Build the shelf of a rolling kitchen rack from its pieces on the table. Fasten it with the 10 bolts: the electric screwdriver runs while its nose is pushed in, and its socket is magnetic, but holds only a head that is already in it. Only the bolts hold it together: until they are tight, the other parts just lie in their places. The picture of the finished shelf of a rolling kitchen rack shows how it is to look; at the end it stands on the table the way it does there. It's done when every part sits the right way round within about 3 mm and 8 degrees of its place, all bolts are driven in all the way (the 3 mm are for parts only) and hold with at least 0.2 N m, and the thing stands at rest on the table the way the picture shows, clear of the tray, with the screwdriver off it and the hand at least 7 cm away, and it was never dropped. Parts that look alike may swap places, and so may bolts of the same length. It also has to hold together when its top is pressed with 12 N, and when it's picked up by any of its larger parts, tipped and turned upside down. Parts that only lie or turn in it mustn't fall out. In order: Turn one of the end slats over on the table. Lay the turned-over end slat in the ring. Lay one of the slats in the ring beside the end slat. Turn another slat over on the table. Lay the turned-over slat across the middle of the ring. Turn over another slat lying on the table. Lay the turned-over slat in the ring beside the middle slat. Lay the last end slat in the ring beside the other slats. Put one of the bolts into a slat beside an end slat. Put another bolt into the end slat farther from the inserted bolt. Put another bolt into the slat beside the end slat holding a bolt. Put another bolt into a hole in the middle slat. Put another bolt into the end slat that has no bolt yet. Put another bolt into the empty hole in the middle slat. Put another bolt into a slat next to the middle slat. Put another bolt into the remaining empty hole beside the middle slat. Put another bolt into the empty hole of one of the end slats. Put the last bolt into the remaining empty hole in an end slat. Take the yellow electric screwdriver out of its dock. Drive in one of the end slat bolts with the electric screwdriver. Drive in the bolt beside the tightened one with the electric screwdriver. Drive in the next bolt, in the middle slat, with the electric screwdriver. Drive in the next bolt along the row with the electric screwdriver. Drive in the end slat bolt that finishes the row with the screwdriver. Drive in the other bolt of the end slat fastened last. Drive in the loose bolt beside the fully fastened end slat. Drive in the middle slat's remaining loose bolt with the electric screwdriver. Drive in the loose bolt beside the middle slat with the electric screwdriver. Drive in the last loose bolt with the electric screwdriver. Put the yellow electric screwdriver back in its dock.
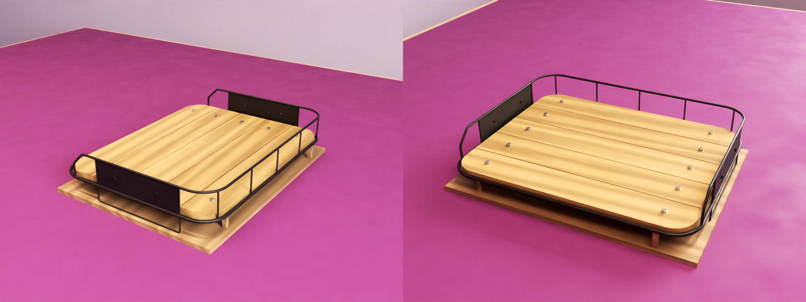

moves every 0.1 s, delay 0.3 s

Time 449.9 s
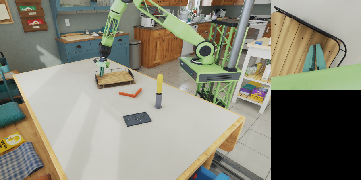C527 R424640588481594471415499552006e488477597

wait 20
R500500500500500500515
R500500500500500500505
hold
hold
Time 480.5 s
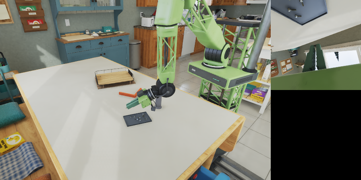C527 R484622445413549495505500400006e541474450

R499474500
R499485500
R500493500
hold
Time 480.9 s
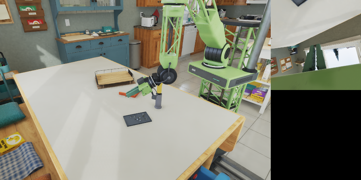C527 R484603445413549495505500400006e552455460

hold
hold
hold
hold
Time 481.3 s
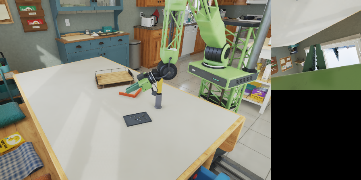C527 R484600445413549495505500400006e553453461

hold
B501499499
B502493489
B504483472
B507472455
B509466446
B511466446
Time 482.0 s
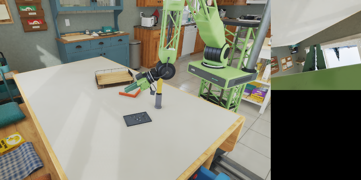C527 R478600454413549499501500400006e547453467

B511472453
B508481468
hold
hold
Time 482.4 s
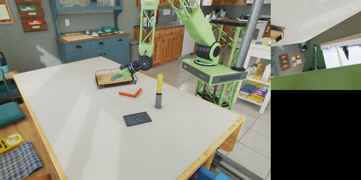C527 R457600491414549511488500401006e530453490

hold
hold
hold
hold
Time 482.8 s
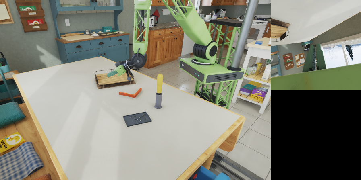C527 R452600500414549514484500401006e522453501

hold
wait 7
R499500502501501500500
R499501505502504499500
R498503509504508497500
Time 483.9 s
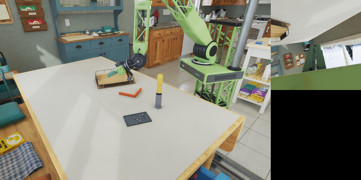C527 R452600500414549514484500401006e522453501

R498505514506512496500
R498506517507514495500
R497506518507515494500
R498506518507516493500
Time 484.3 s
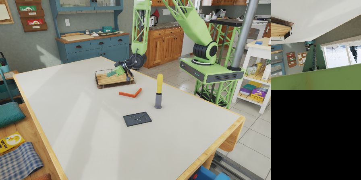C527 R451601505418551526473506404006e522454500

R499506518506516492500
R499505517505516491500
R498505517504515491500
R498507516503515490500
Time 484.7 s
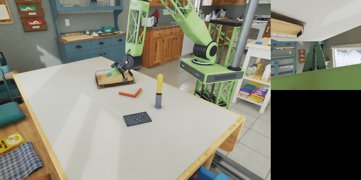C527 R450603512430554546456518412006e521456498

R499507516502515490500
R500507516500515490500
R501507516499515490500
R500507516498514490500
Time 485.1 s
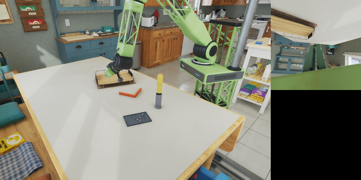C527 R449606519450559563440530425006e517459499

R499507514497514489500
R498507514495514489500
R498507513494514490500
R499507514493513491500
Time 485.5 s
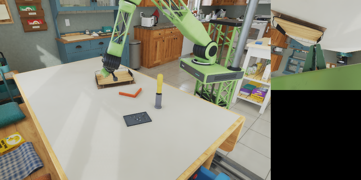C527 R450609526475566570431538439006e512462504

R498508513492513491500
R498507512491513492500
R497508511490513492500
R497507511488512493500
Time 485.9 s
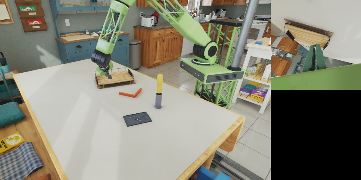C527 R449612533499574567426544450006e506465512

R496507511487512495500
R497506511487512496500
R495507511487512497500
R495508511486511498500
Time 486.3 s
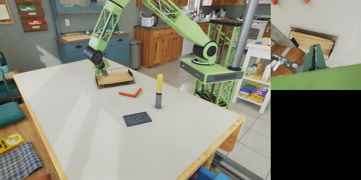C527 R448616538520583552422546457006e499468523

R494507510486511499500
R494507509486511500500
R493508509485511501500
R493508510485510503500
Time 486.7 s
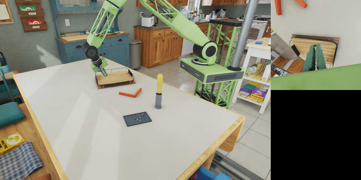C527 R446619542531590531417541463006e495469536

R493507510486510505500
R492506510486511506500
R491505511486511507500
R490506511487510508500
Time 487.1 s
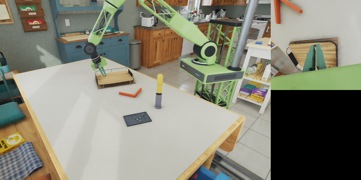C527 R443622546532595506411532468006e492470549

R490505510488510509500
R489505511489510510500
R489506512490510510500
R491510510492509509500
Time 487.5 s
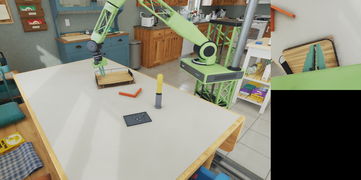C527 R439625550521596483404517478006e492469562

R493514508495506506500
R496515504497503504500
R498513501
R500508500
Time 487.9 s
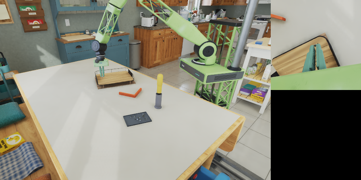C527 R435628555504595468400501490006e492469572

R501504500
R501501500
R500500500
hold
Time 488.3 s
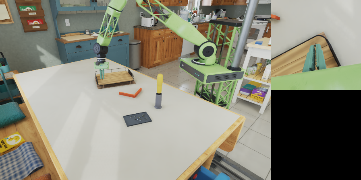C527 R434633555502594466400499492006e490473574

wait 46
R500502500
R500504500
R500506500
R501507500
R501508500
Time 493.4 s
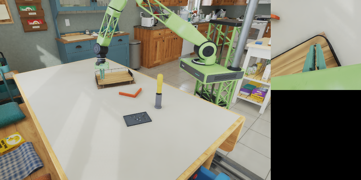C527 R434634555502594466400499492006e490473574

R500507500
R500505500
hold
R500501500
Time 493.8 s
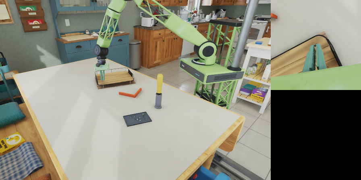C527 R435637555502594466400499492006e488476574

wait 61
R501500499
hold
hold
hold
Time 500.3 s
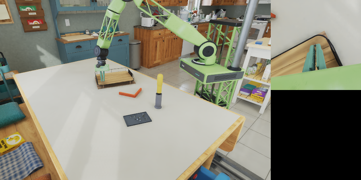C527 R434638555502594466400499492006e488476574

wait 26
R500501500
R500504500
R500506500
R500505500e501506500
R500500500e500500500
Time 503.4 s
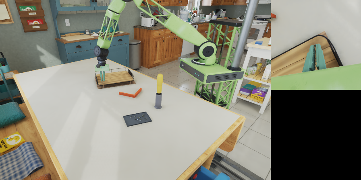C527 R435638555502594466400499492006e488476574

hold
hold
hold
hold
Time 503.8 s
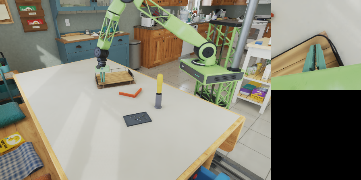C527 R435640555502594466400499492006e487478574

hold
hold
hold
hold
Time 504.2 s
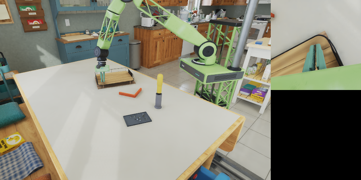C527 R435639555502594466400499492006e487477574

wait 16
R500498500
R500495500
R500494500
hold
hold
hold
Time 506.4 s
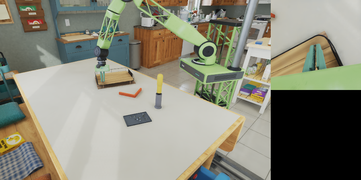C527 R435638555502594466400499492006e488476574

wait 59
R500500499
hold
hold
hold
hold
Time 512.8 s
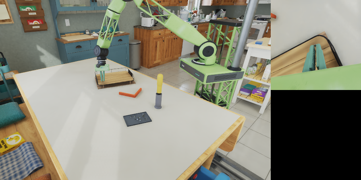C527 R435637555502594466400499492006e488476574

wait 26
R500502500
R500504500
R500506500
R500506500e502507500
R500504500
R500500500e498498500
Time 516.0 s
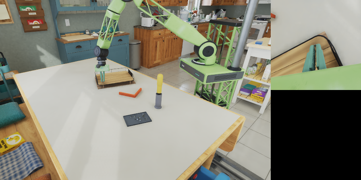C527 R435639555502594466400499492006e487477574

hold
hold
hold
hold
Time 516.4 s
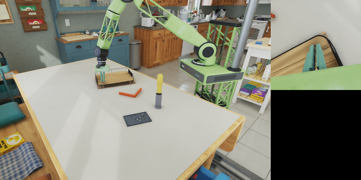C527 R435638555502594466400499492006e487477574

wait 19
R500499500
R500497500
R500495500
hold
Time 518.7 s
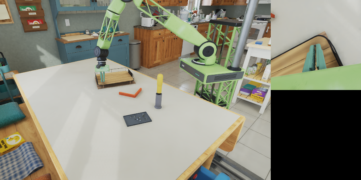C527 R435639555502594466400499492006e487477574

hold
hold
hold
hold
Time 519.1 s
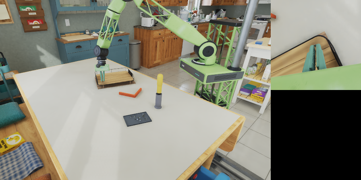C527 R435637555502594466400499492006e488476574

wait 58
R500500501
hold
hold
hold
hold
hold
hold
hold
hold
hold
hold
hold
hold
hold
hold
hold
hold
hold
hold
hold
hold
hold
hold
hold
hold
hold
hold
hold
hold
hold
R500501500
R500504500
R500506500
R500506500e502506500
